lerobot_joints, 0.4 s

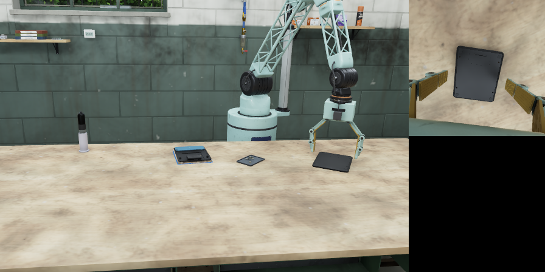R joints -10 32 126 1 22 54, 621 107 44, 0 0 -100, 70 71 0, 170. Torso joints 11. Base. Camera 1873 -915 580, -91 30 -29, 31 95 2
{"j1.pos": -10.2, "j2.pos": 32.4, "j3.pos": 126.0, "j4.pos": 0.5, "j5.pos": 21.7, "j6.pos": 54.4, "grip.pos": 97, "t1.pos": 10.8, "forward.pos": 0.0, "left.pos": 0.0, "turn_left.pos": 0.0}

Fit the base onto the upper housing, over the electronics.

{"j1.pos": -9.5, "j2.pos": 33.9, "j3.pos": 125.5, "j4.pos": 4.3, "j5.pos": 21.9, "j6.pos": 50.1, "grip.pos": 91, "t1.pos": 10.7, "forward.pos": 0.0, "left.pos": 0.0, "turn_left.pos": 0.0}
